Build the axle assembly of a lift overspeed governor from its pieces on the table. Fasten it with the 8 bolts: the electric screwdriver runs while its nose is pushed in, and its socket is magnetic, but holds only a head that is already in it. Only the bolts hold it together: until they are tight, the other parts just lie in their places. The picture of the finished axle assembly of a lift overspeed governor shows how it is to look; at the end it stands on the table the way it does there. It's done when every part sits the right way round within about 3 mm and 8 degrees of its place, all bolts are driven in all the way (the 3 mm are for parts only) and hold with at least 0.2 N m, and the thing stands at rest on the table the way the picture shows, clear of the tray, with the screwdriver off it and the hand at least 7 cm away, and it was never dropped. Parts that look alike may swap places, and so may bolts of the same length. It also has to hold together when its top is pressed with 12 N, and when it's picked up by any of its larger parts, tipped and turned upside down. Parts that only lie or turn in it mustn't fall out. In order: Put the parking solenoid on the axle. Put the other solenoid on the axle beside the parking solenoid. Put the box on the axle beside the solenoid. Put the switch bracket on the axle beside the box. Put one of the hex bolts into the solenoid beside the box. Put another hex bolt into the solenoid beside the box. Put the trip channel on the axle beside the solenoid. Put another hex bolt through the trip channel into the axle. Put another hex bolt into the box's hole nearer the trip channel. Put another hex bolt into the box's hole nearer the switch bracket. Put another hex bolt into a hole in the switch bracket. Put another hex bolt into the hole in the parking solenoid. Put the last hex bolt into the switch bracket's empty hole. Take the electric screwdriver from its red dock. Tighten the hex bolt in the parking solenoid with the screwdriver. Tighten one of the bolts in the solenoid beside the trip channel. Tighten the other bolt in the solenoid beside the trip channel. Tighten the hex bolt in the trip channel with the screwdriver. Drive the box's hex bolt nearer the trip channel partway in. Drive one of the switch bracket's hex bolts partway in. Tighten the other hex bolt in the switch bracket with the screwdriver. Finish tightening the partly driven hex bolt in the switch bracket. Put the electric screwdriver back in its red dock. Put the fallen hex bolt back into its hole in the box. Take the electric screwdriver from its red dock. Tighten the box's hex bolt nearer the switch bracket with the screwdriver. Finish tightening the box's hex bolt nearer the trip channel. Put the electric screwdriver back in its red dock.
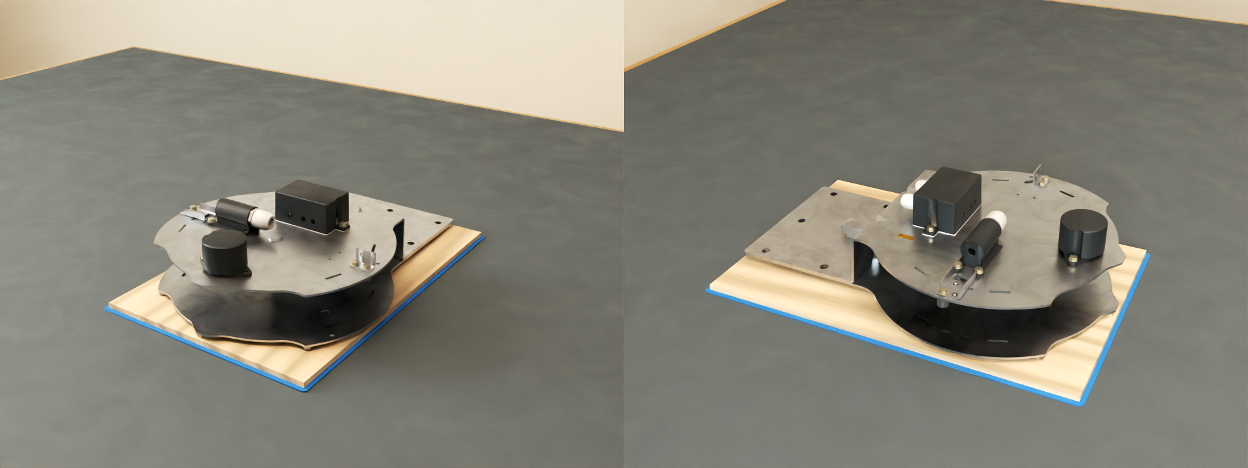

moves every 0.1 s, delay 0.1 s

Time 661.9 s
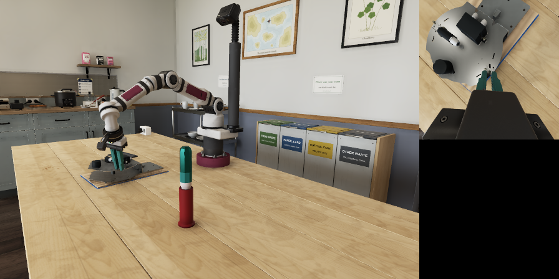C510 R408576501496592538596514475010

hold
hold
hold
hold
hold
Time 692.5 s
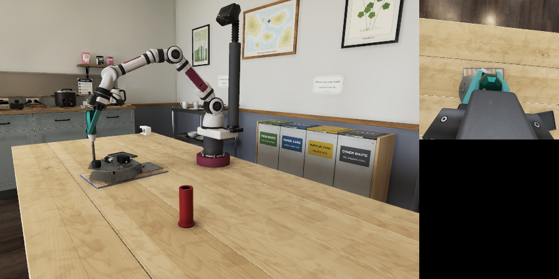C510 R379542511468592475439500579031

R500501500
R500501500
R500502501
R501502501
R500502500
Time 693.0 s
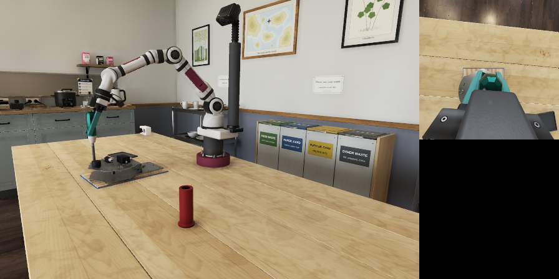C510 R379543511468592475439500579031

R500502500
R500502500
hold
hold
R500500500
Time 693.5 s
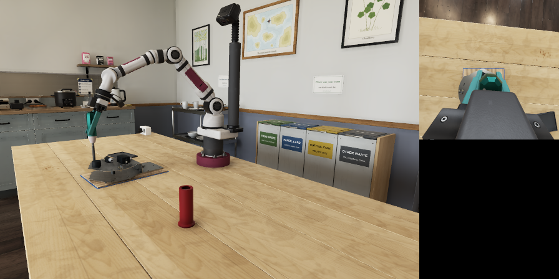C510 R379544511468592475439500579031

R500499500
R500498500
hold
R501497499
hold
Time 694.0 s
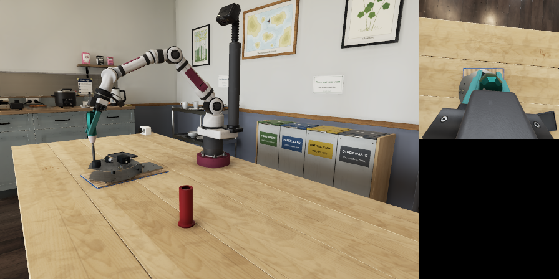C510 R379543511468592475439500579031

hold
hold
hold
hold
hold
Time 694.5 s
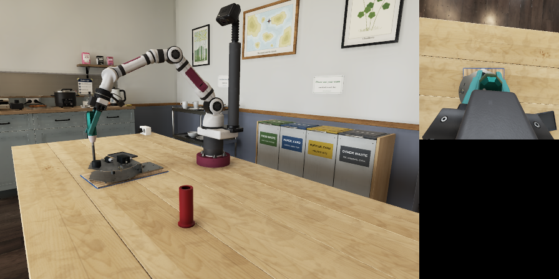C510 R379543511468592476439500579031

hold
hold
hold
hold
hold
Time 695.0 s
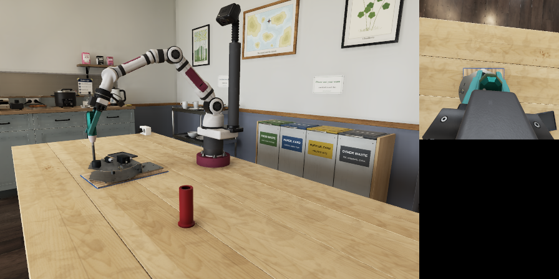C510 R379543511468592476439500579031

hold
hold
hold
hold
hold
